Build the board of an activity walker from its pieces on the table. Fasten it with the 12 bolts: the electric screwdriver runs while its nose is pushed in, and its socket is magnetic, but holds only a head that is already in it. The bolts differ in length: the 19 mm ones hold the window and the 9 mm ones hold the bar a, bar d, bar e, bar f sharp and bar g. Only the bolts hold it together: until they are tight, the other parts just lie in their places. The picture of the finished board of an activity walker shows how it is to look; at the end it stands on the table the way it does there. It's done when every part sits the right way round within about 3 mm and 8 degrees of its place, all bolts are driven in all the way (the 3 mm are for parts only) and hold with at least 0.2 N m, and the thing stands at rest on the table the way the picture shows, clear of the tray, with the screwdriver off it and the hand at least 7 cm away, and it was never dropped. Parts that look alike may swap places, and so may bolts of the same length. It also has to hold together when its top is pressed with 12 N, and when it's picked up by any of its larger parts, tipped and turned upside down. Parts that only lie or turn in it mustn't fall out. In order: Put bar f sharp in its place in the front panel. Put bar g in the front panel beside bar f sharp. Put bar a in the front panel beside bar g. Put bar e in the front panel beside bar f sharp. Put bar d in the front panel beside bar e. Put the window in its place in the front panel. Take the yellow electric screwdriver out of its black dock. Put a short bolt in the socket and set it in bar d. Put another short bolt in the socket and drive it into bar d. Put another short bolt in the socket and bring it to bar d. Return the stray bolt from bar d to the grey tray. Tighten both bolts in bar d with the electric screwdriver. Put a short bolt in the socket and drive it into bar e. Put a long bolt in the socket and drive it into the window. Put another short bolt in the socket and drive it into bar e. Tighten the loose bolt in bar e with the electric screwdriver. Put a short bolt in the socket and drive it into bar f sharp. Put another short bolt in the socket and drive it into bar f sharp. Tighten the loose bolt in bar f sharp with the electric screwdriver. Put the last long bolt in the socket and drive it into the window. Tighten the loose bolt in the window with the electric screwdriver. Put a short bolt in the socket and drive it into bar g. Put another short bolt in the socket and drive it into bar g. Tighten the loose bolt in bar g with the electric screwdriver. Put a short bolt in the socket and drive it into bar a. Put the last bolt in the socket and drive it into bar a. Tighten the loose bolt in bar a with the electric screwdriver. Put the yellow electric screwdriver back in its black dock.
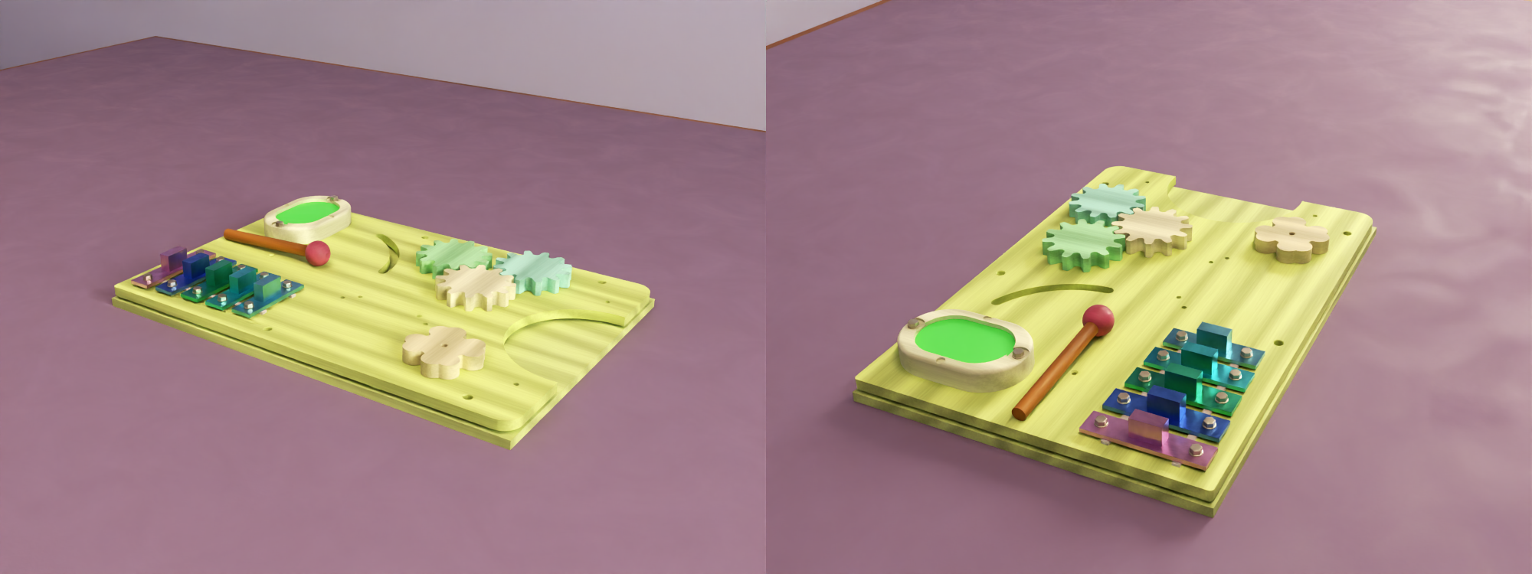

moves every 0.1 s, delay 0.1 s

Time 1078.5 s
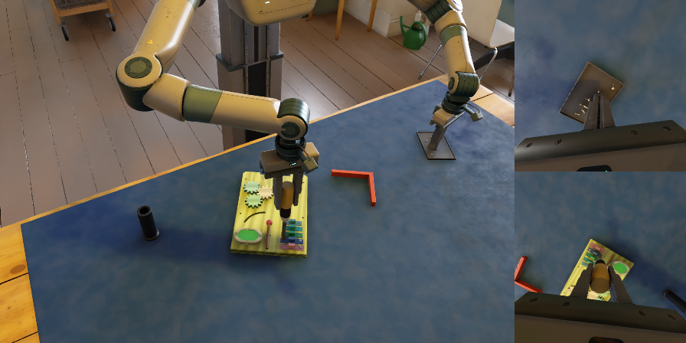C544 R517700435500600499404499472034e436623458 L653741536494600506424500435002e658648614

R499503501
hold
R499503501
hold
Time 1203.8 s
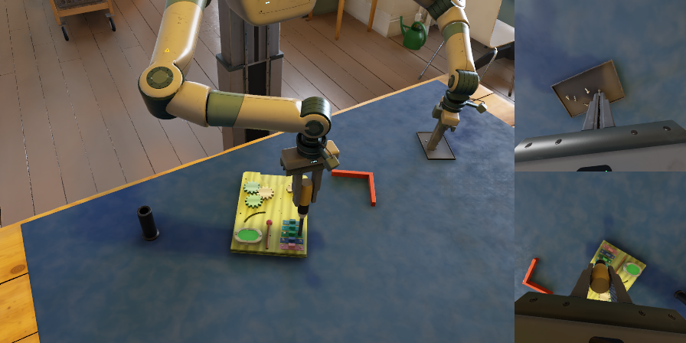C544 R529701438499600500404499472034e447629458 L652741536491600502475499403002e660645615

hold
hold
hold
R499505501
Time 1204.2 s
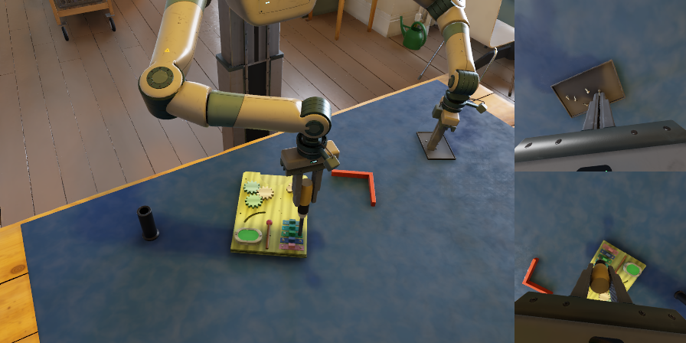C544 R529701438499600500404499472034e447629458 L652741536491600502475499403002e660645615

hold
hold
hold
hold
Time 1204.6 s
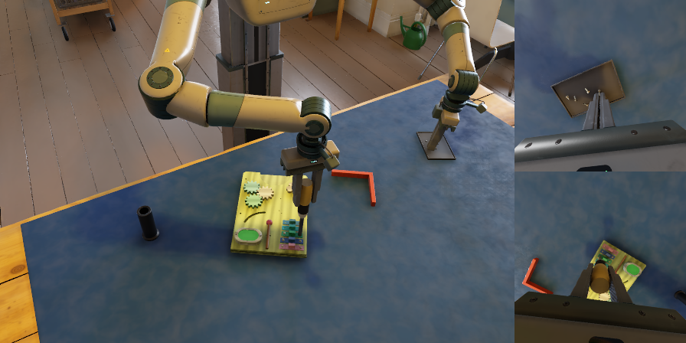C544 R529701438499600500404499472034e447629458 L652741536491600502475499403002e660645615

hold
hold
hold
hold
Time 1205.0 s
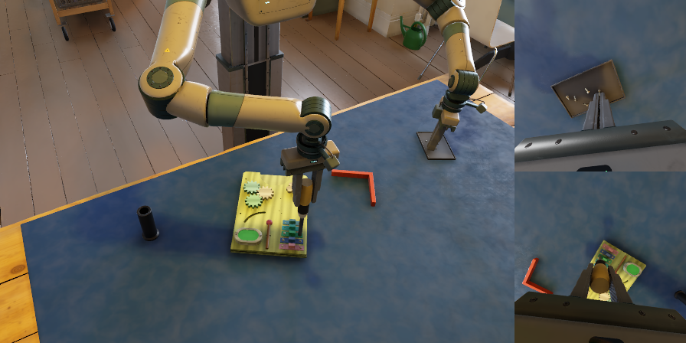C544 R529701439499600500404499472034e447629458 L652741536491600502475499403002e660645615

hold
hold
Re501525510
hold
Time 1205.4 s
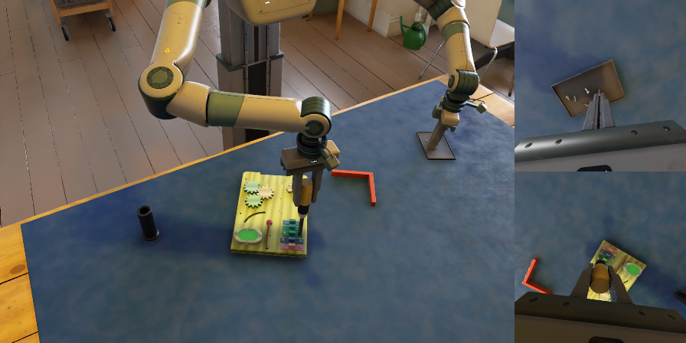C544 R529701438499600500404499472034e447629458 L652741536491600502475499403002e660645615

hold
hold
hold
hold
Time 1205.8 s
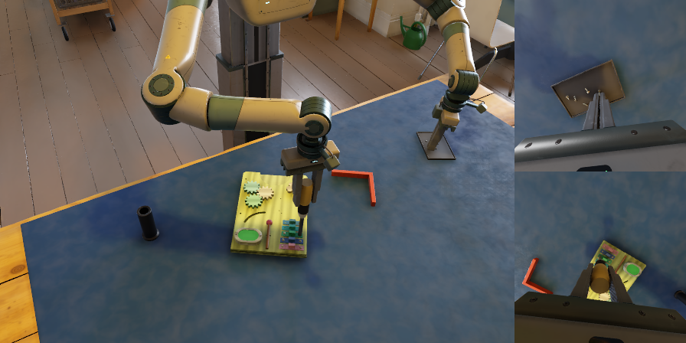C544 R529701438499600500404499472034e447634460 L652741536491600502475499403002e660645615

hold
hold
hold
hold
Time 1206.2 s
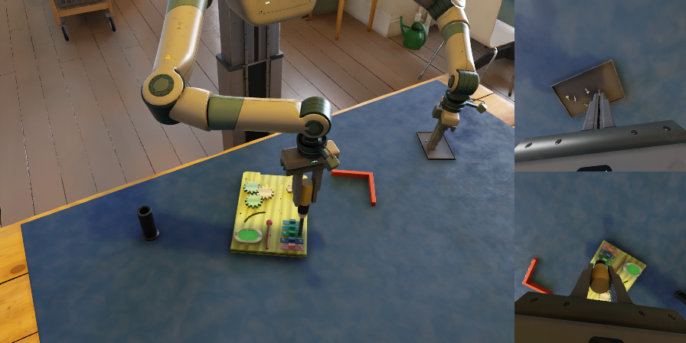C544 R529701438499600500404499472034e447634460 L652741536491600502475499403002e660645615

R497503500501500499500
R496500499502500498500
R494499497504500496500
R492498494506500495500
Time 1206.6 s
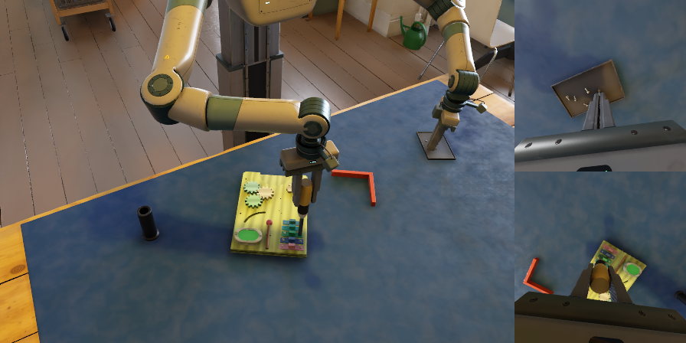C544 R529701438500600501404501472034e447634460 L652741536491600502475500403002e660645615

R490500492508500493500
R489501490509501493500
R488503488510501492500
R489503488511501492500
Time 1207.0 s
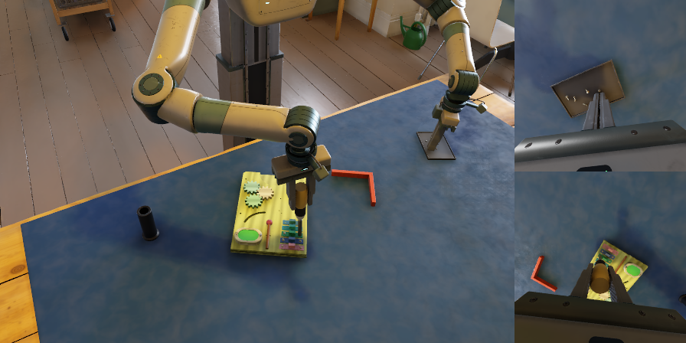C544 R526701435508599510404510473034e442634461 L652741536491600502475500403002e660645615

R489504487512500491500
R489505487512500491500
R488506487512500491500
R489506488511500491500
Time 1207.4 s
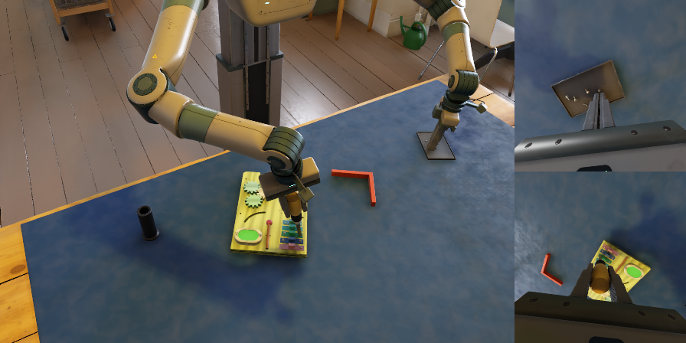C544 R522702430518596523406523475034e439634461 L651741536491600502475500403002e660645615

R489506489510500492500
R491506490509500493500
R493503493507500495500
R495501496504500497500
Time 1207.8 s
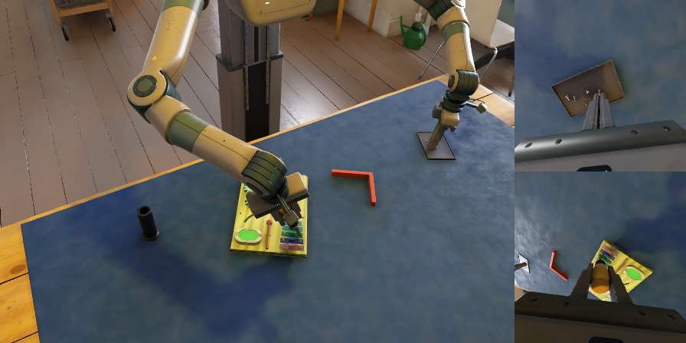C544 R519704426526590534409535479034e439636462 L651741536491600502475500403002e660645615

R497496499502500498500
R498491500
R499486501
R499483501499500501500
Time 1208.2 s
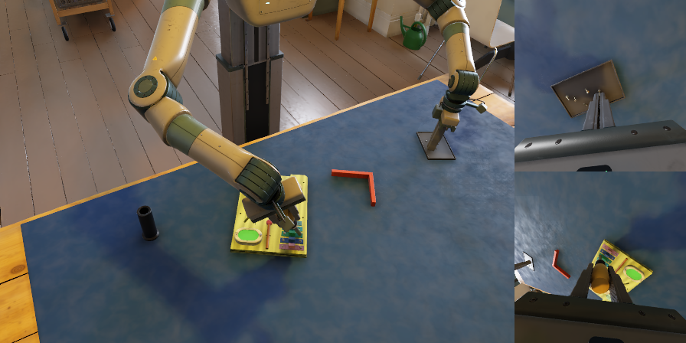C544 R518703425528589536409537480034e440636462 L652741536491600502475500403002e660645616

R499480508494500504500
R498477516488500509500
R498479527481500514500
R497483534477499518500
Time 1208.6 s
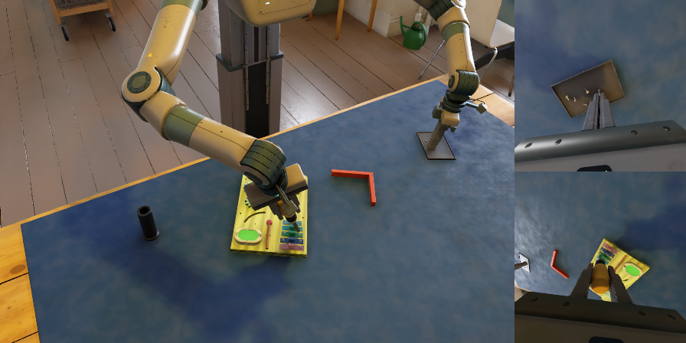C544 R518697428523593529407530477034e437633462 L652741536491600502475500403002e660645616

R499491534476499518500
R499497529479500515500
R500502520486500510500
R499505512492500505500
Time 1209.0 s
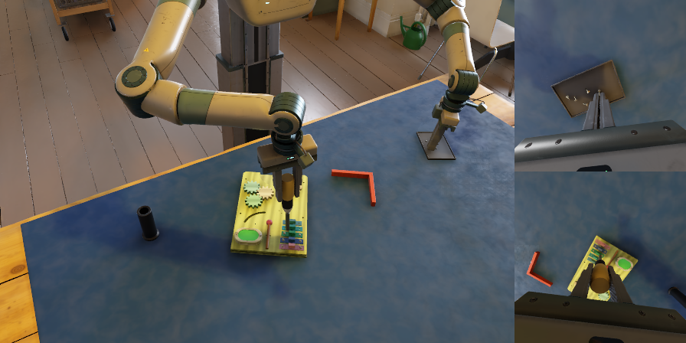C544 R518695438504600504404505472034e434630461 L652741536491600502475500403002e660645615

R499505505497500502500
R498504503
R499503502
R499502502
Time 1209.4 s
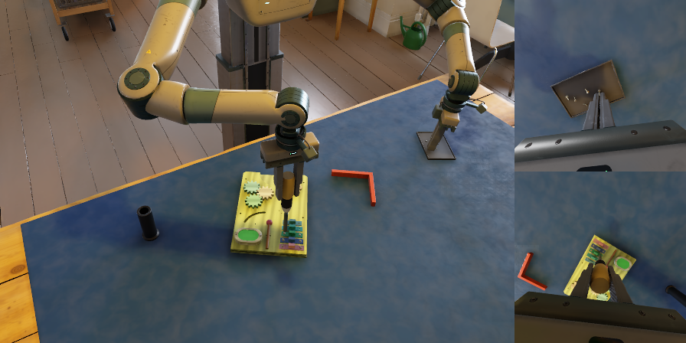C544 R518696440501600499404501472034e435631461 L652741536491600502475500403002e660645615

R499502502
R499501501
R499501501
hold
